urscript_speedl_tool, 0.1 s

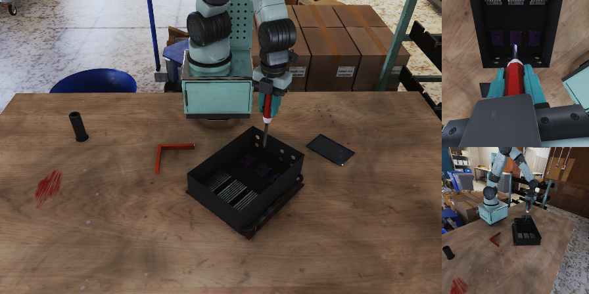R 137 611 829, 0 100 0, -84 0 54, 27. Camera 897, 0 67 74, 100 0 0

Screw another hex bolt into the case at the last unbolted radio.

speedl(in_tool([0.142, 0.111, 0.032, 0.00, -0.01, 0.34]), a=5)
rq_move(255)
